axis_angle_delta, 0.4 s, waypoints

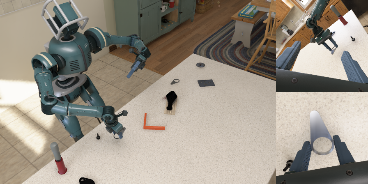R 551 -177 77, -1 24 -97, 99 -12 -4, 45. L 430 124 292, 19 -97 -14, -55 1 -84, 81. Base. Camera 1326 -934 1199, -50 62 -61, 80 60 -4

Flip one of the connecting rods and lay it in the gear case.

right position: -2.4 3.8 2.5; rotation: 0.96 0.13 -0.25 17.6; gripper: 3.5
left position: 0.2 -1.4 -2.7; rotation: -0.56 -0.19 -0.81 2.9; gripper: 7.0
